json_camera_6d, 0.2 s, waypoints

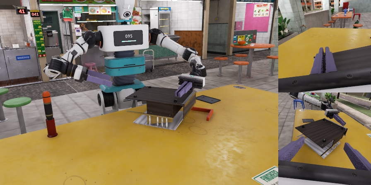R -154 -61 1128, 93 26 26, 19 27 -94, 128. L 190 6 1071, -58 47 -66, -80 -21 56, 6. Base. Camera 500, -4 -96 -29
{"right": {"position": [-0.154, -0.061, 1.128], "rotation": [0.313, -0.927, -0.205, 0.190, 0.272, -0.943], "gripper": 0.128}, "left": {"position": [0.190, 0.006, 1.071], "rotation": [-0.125, -0.860, -0.495, -0.801, -0.206, 0.561], "gripper": 0.006}, "base": [0.000, 0.000, 0.000]}

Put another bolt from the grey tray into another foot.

{"right": {"position": [-0.154, -0.061, 1.128], "rotation": [0.313, -0.928, -0.202, 0.190, 0.270, -0.944], "gripper": 0.128}, "left": {"position": [0.182, 0.008, 1.075], "rotation": [-0.131, -0.860, -0.492, -0.793, -0.207, 0.573], "gripper": 0.000}, "base": [0.000, 0.000, 0.000]}
